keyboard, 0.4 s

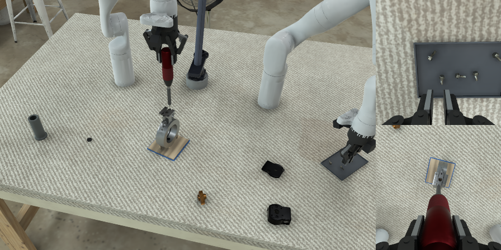R -65 599 908, 1 100 -1, -96 1 28, 35. L 552 917 767, -1 100 0, 83 1 55, 13. Camera 989, 0 70 71, 100 0 0

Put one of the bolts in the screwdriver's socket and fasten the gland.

R> x10 L> d5 f9
